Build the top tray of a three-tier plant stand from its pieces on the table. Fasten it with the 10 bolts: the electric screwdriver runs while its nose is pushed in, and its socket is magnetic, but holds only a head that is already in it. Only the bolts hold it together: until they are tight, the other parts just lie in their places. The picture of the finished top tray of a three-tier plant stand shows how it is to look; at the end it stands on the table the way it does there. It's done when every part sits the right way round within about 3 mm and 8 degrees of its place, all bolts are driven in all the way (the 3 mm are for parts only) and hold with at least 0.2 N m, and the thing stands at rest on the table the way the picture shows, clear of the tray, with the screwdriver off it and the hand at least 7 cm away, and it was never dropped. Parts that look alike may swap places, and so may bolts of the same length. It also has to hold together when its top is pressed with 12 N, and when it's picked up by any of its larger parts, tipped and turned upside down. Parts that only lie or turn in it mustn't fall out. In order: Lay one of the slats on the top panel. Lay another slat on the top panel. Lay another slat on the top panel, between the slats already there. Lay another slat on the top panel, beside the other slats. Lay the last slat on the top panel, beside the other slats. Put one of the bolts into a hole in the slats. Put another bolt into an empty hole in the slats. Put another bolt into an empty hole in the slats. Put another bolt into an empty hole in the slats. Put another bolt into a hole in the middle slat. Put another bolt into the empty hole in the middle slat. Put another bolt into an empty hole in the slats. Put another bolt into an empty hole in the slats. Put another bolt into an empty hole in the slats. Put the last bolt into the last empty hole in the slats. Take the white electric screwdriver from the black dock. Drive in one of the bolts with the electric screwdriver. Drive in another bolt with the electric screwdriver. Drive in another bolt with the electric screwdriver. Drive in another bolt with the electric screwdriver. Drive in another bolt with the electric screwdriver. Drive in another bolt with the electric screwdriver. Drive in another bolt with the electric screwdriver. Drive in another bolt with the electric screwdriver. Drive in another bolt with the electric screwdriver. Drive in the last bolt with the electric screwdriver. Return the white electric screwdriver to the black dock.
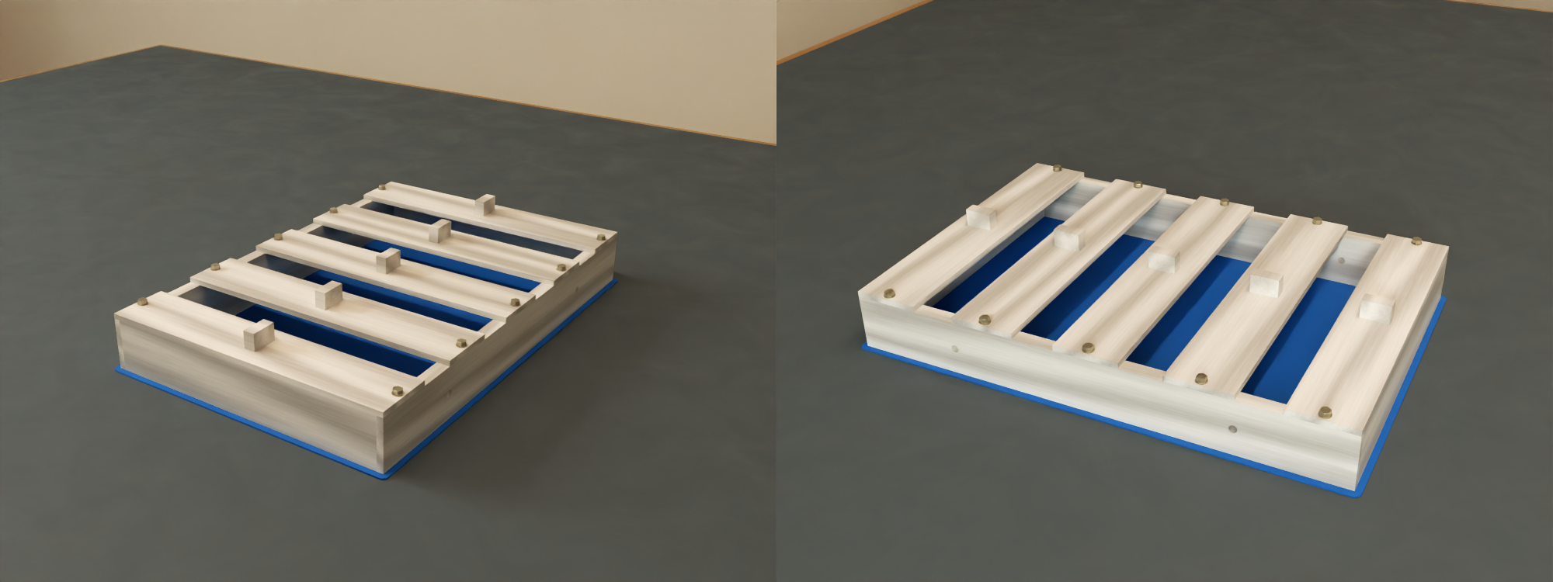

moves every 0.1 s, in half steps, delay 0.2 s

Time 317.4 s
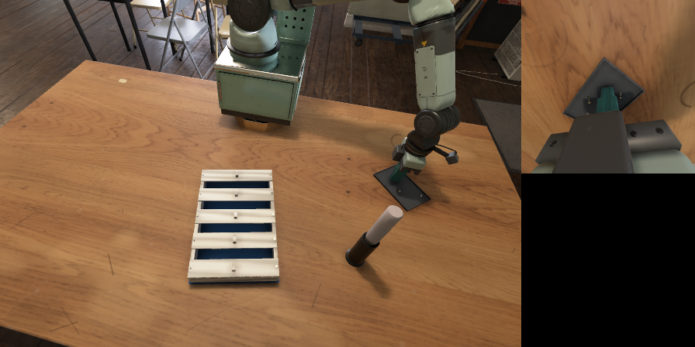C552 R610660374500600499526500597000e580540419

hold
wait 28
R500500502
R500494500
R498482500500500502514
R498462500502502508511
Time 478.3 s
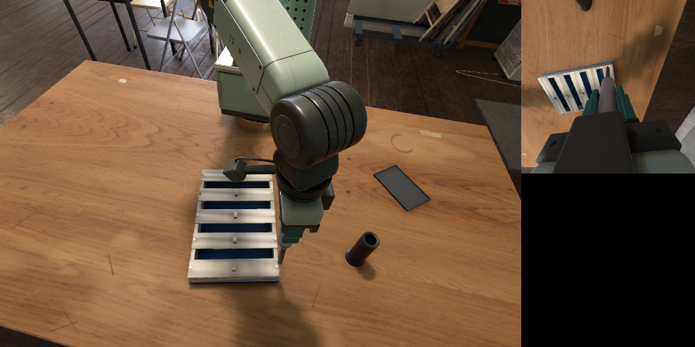C552 R515604302500600499503499400031e480523372

R494524502
R496516500
R498510498
R500506498
R500504500
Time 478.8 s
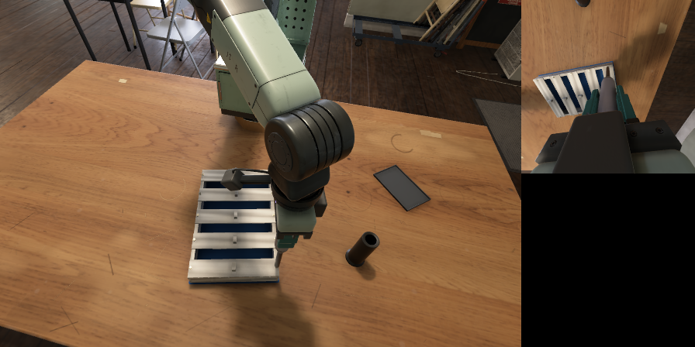C552 R514609302500600499503499400031e479525371

R500504500
R500504500
R500502500
R500502500
hold
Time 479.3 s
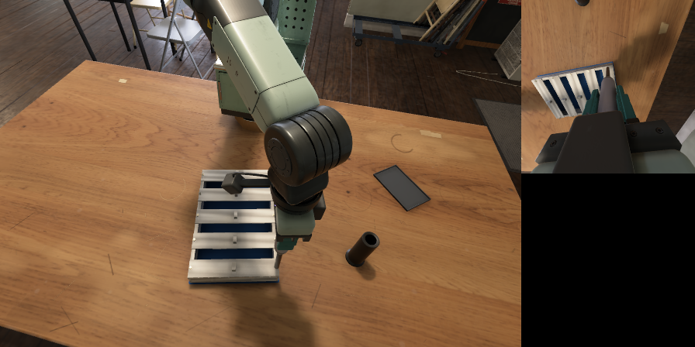C552 R514610302500600499503499400031e479526371

hold
R500500500
hold
hold
hold
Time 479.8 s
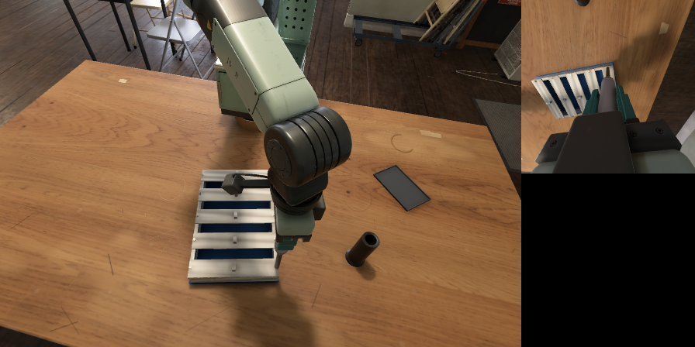C552 R514610302500600500503500400031e479526371

hold
hold
R502500500
hold
R502500502
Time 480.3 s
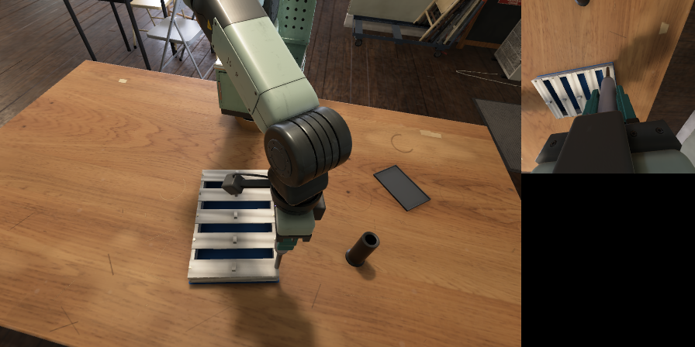C552 R514610302500600499503499400031e479526371

R498500502
R496500502
R496500498
R498500496
hold
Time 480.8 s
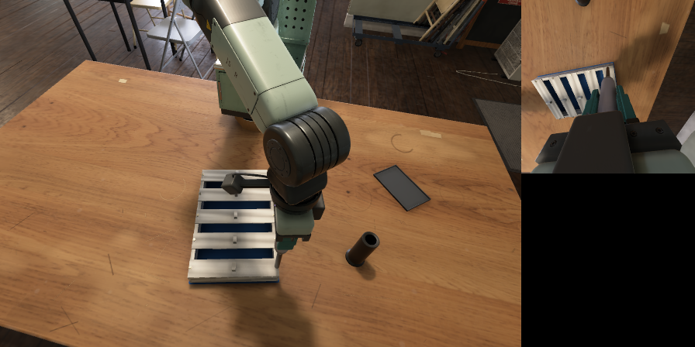C552 R514611302501600500503500400031e478526371

R502498496
hold
R504500498
R502500500
R500500500
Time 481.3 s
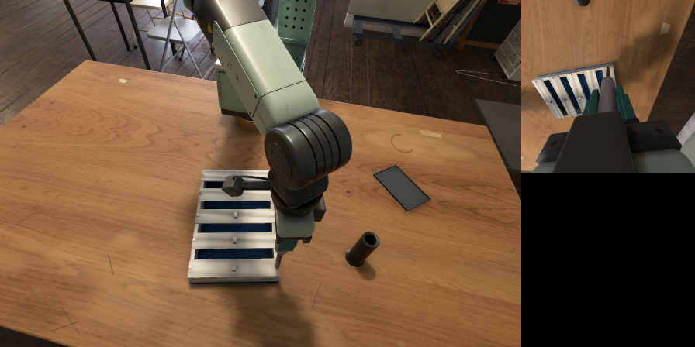C552 R515611302500600500503500400031e479527371

R498502500
R498504500
R500506500
R500508500
R498510498
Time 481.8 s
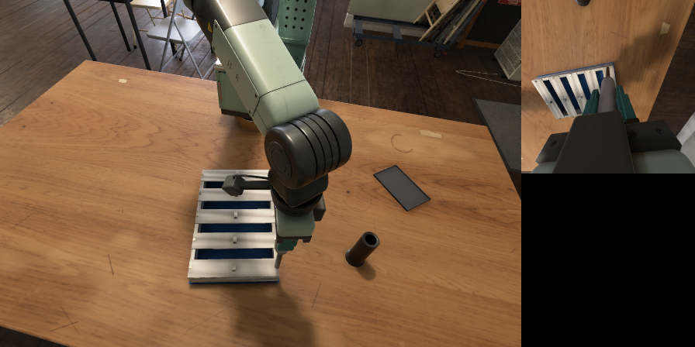C552 R514611302500600500503500400031e479526371

R498510498
R498510500
R500510500
hold
hold
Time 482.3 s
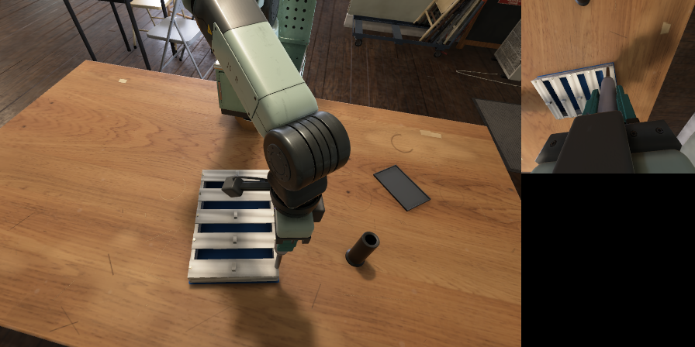C552 R514612302500600500503500400031e479527371

hold
hold
hold
hold
hold
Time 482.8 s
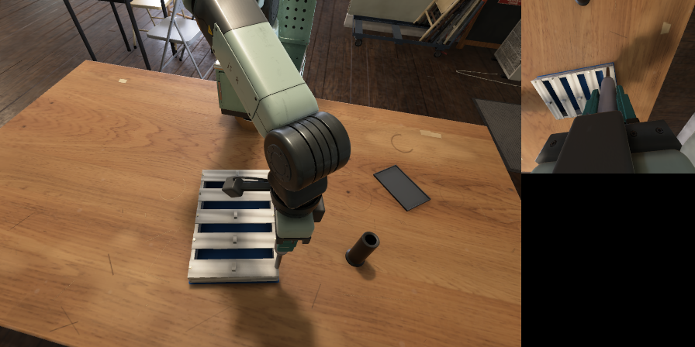C552 R514612302500600500503500400031e479527371

R500510502
R502510502
hold
hold
hold
